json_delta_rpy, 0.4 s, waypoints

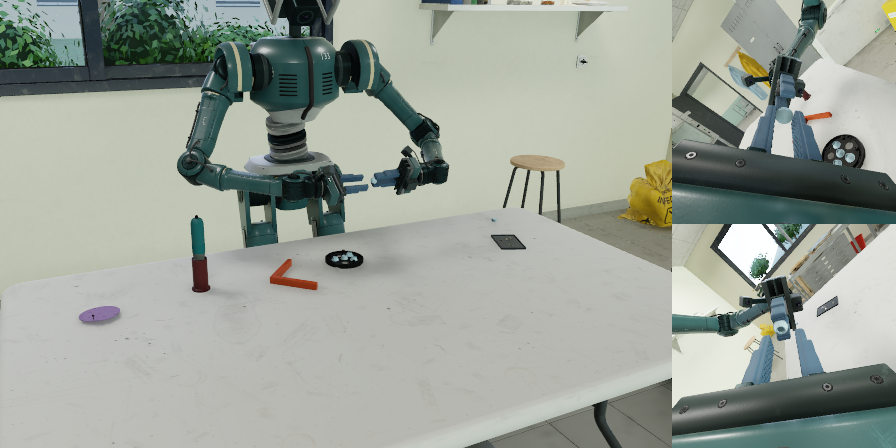R 391 55 986, 0 100 -3, 85 -2 -52, 28. L 390 107 989, -1 -100 -1, -52 1 -85, 21. Base. Camera 1935 -759 1491, -85 40 -34, 43 90 1

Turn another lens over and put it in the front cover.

{"right": {"position": {"x": -1.8, "y": 2.7, "z": 3.4}, "rotation": {"roll": 1.7, "pitch": -0.1, "yaw": 0.0}}, "left": {"position": {"x": 0.4, "y": -5.1, "z": 2.8}, "rotation": {"roll": -1.1, "pitch": 0.2, "yaw": 0.0}, "grip": 0.15}, "base": {"forward": -0.1, "left": -0.1, "turn_left": 0.0}}
